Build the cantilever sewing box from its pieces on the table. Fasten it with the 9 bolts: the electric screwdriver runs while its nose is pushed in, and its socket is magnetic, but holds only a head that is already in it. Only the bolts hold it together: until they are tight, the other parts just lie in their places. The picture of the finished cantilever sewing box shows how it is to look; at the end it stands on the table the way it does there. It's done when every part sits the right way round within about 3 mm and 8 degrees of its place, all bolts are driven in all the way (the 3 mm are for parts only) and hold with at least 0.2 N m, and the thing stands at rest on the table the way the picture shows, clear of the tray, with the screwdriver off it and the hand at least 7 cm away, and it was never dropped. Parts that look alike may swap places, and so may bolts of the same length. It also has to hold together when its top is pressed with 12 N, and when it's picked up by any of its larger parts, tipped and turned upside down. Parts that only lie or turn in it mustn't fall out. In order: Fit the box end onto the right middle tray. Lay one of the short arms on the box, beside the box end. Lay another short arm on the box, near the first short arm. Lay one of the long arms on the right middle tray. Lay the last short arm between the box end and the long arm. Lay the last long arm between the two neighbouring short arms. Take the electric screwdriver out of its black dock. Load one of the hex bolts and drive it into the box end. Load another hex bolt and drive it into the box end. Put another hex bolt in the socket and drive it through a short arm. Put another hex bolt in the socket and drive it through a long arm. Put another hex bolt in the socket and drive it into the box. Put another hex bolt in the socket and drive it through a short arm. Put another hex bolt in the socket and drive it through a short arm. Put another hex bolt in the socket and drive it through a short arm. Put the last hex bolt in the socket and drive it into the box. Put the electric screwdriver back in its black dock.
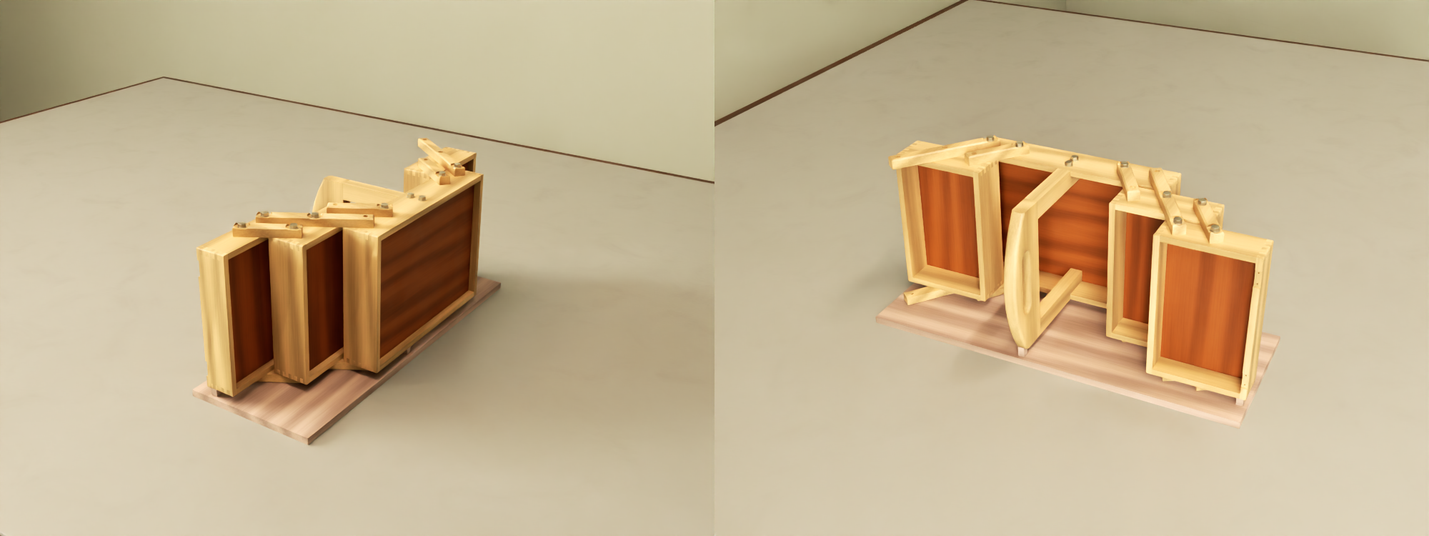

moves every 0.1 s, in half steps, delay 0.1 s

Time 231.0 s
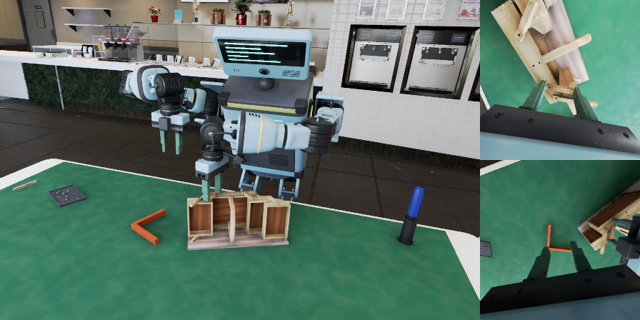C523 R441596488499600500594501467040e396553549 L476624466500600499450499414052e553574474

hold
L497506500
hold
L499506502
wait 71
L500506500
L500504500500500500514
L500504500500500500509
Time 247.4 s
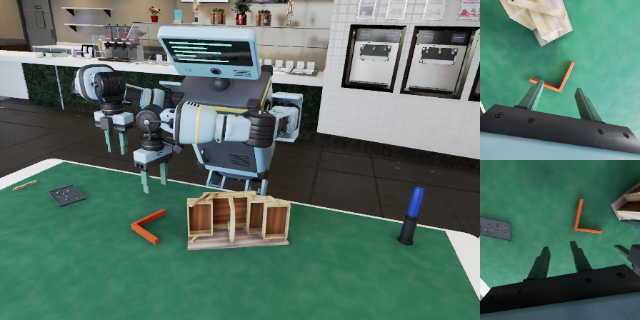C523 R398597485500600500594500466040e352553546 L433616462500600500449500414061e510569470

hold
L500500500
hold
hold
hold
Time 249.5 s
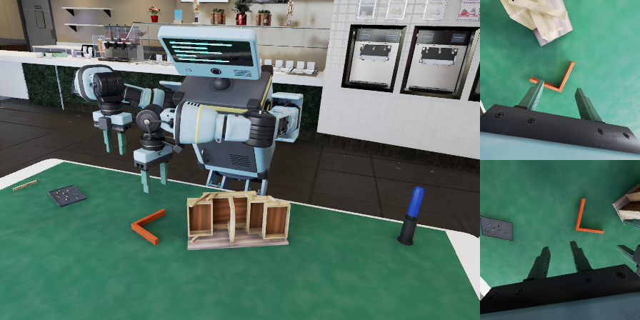C523 R394598487499600500594501466040e349556550 L433616462500600500449499414061e510569470

R413538542
R410536542500502500500e467530575
R410536542500504500500
R410536542500504500500
R413538542
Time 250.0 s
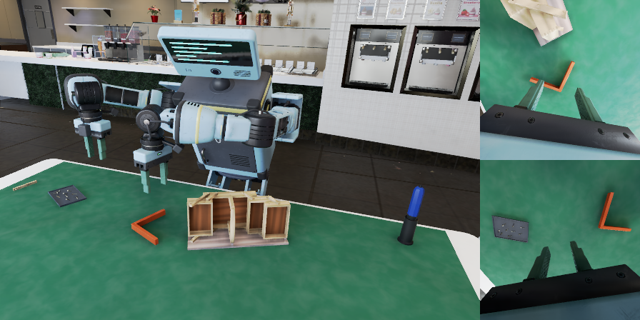C523 R371608498500600500593500463040e341565570 L433616462500600500449499414061e510569470

R414536540502504501500
R415536538
R415538538500504500500e494518557
R415538538
R414536540499504502500
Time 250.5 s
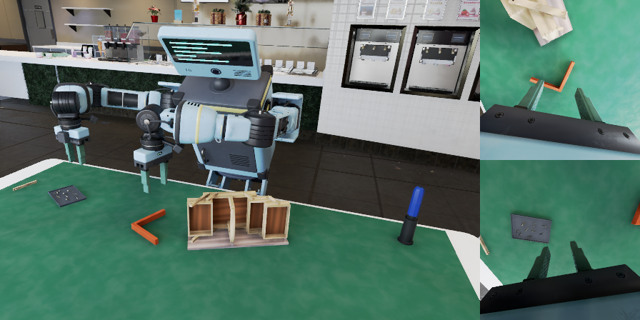C523 R347618508500600500592500460040e339571586 L433616462499600499449499414061e510568471

R414538540
R413536537
R415536538500504500500
R417536539
R417536539500504500500
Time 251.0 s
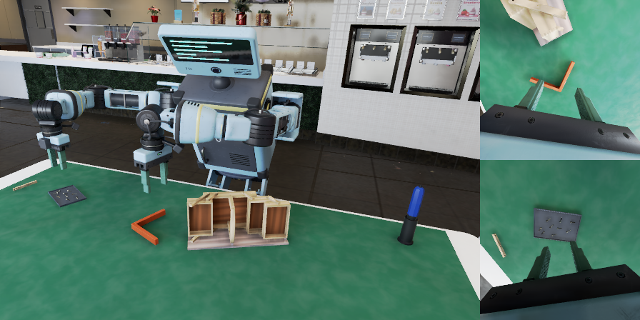C523 R324628519500600500591500458040e339576595 L433616462500600499449499414061e510568470

R414538540
R414538540500504503500
R414536540
R417536539499504502500
R418536538
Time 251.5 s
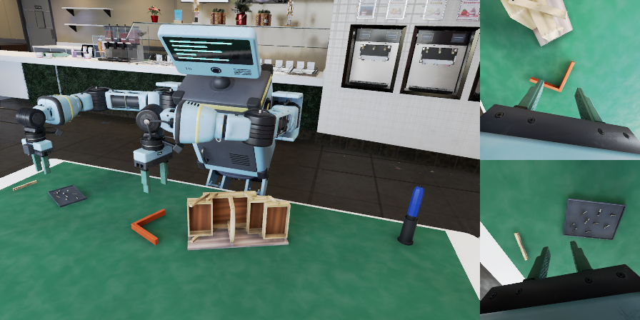C523 R301638530500600501589500455040e339578596 L433616462500600499449499414061e510568470

R418536538500502500500
R419536536502504501500
R431530530e497502462
R449522521
R472508509
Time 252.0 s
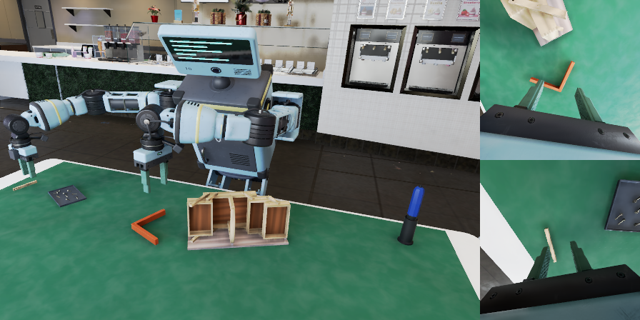C523 R280648539501600501588500453040e338579587 L433616462500600499449499414061e510569470

R491504503
hold
hold
hold
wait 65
R498506499500502500495
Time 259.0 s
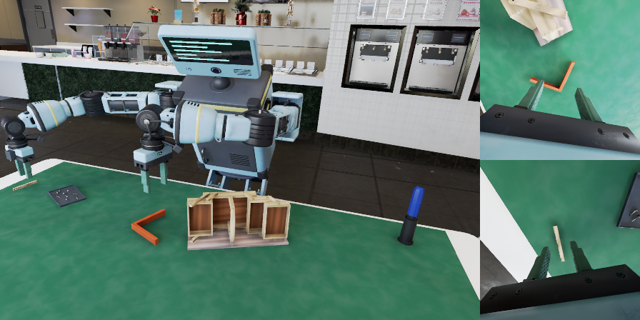C523 R278648540500600501588500453040e338579586 L433616462500600499449499414061e510569470

R497512498
R493522495500502500494
R491534492499502502494
R491536492499502502500
R493532495498502499494
